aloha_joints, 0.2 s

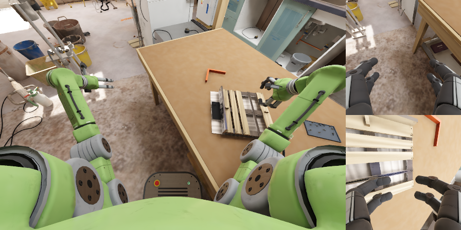R joints 42 -8 84 55 72 -134 27, 513 -461 890, 52 2 -85, 84 -15 52, 46, tips 18 -31 131, 18 31 131, -18 30 131, -18 -31 131. L joints 31 -7 84 38 48 -93 91, 631 427 849, 67 1 -74, 2 -100 0, 112, tips 18 64 146, 18 -64 147, -18 -64 146, -18 64 147. Torso joints 519. Base. Head 0 58. Camera 102 0 1351, 53 0 -85, 0 -100 0
[0.537, -0.115, 1.462, 0.670, 0.832, -1.623, 1.587, 0.89, 0.018, 0.064, 0.146, 0.018, -0.064, 0.147, -0.018, -0.064, 0.146, -0.018, 0.064, 0.147, 0.728, -0.146, 1.469, 0.961, 1.251, -2.338, 0.471, 0.37, 0.018, -0.031, 0.131, 0.018, 0.031, 0.131, -0.018, 0.030, 0.131, -0.018, -0.031, 0.131, 0.519, 0.000, 0.000, 0.000, 0.000, 1.011]

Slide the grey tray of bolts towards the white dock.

[0.536, -0.117, 1.462, 0.672, 0.831, -1.621, 1.588, 0.89, 0.018, 0.064, 0.147, 0.018, -0.064, 0.147, -0.018, -0.064, 0.146, -0.018, 0.064, 0.147, 0.827, -0.087, 1.411, 0.908, 1.207, -2.225, 0.536, 0.36, 0.018, -0.031, 0.131, 0.018, 0.031, 0.131, -0.018, 0.031, 0.131, -0.018, -0.031, 0.131, 0.519, 0.000, 0.000, 0.001, 0.000, 1.011]
